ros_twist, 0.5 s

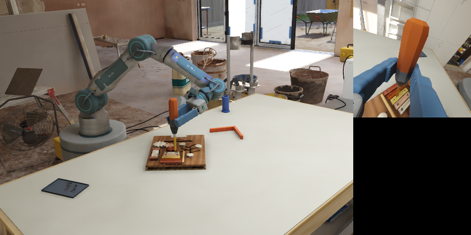R 588 44 191, -12 -94 -33, -99 12 1, 33. Base. Camera 1688 -878 713, -71 62 -34, 67 74 -5

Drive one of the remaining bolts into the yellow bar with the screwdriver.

twist: {linear: {x: 0.000, y: 0.001, z: -0.013}, angular: {x: 0.00, y: 0.00, z: 0.00}}
gripper: {position: 0.020}
cmd_vel: {linear: {x: 0.000, y: 0.000}, angular: {z: 0.000}}
